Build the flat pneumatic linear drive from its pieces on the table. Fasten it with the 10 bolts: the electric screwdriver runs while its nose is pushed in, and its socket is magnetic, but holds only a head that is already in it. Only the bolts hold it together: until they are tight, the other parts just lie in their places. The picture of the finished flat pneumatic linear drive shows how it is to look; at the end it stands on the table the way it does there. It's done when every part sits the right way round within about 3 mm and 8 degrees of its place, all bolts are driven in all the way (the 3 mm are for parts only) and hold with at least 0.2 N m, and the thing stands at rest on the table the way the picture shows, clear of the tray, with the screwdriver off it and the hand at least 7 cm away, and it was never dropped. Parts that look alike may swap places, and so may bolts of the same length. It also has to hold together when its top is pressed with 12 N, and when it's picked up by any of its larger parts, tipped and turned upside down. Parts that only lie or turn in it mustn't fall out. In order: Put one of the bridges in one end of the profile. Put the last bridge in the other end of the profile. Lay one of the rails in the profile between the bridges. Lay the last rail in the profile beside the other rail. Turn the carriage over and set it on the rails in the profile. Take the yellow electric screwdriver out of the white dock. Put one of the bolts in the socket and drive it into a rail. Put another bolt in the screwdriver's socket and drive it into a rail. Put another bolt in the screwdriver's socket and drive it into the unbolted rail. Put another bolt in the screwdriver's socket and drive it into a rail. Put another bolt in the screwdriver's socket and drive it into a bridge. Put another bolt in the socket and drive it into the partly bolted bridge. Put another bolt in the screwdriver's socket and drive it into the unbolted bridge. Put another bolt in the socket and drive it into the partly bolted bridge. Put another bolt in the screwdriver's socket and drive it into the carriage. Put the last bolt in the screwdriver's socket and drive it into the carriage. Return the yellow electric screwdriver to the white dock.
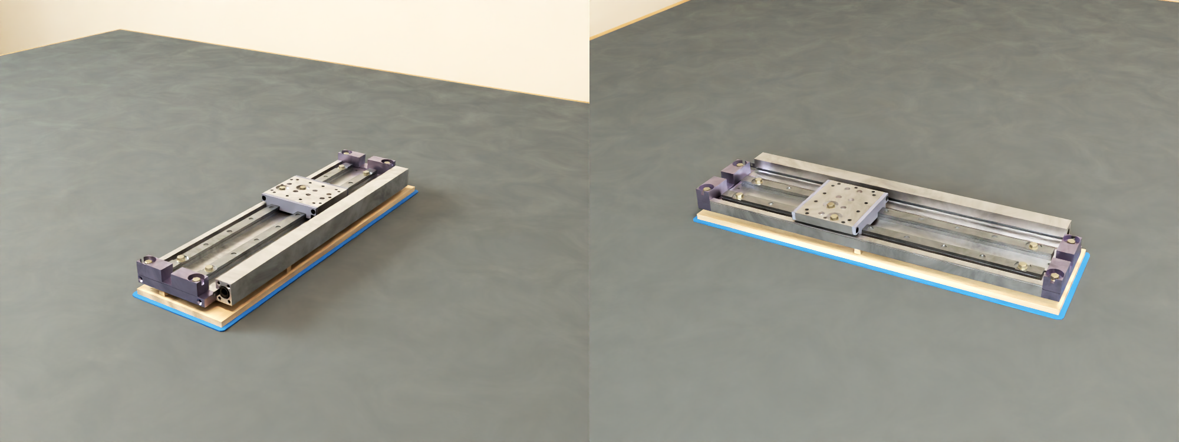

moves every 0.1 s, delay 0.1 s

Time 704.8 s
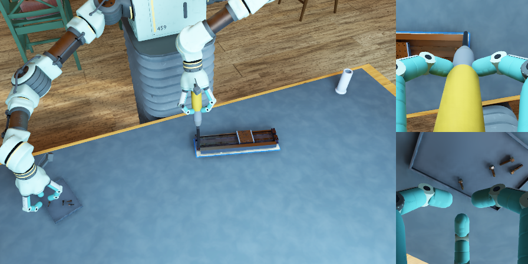C547 R377736400500600500565500424025t500479633i518510633m482510633e368671470 L500697462509596472419491442025t500521632i517490632m482489631e551605501

L498502524t501486491
L498505525t501486491e498499500
L499507519t501486491
L500507510t501486491
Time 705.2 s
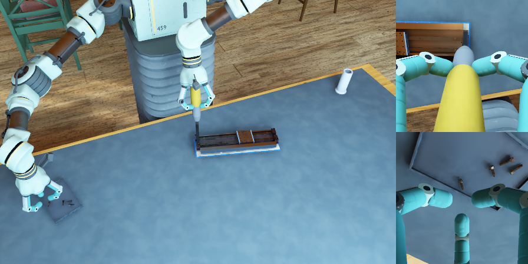C547 R377736400500600500565500424025t500479633i518510633m482510633e368671470 L499699469509595472419490442025t500521632i517490632m482489631e551604501

L500505504t501486491
Lt501486491
Lt501486491
Lt501486491
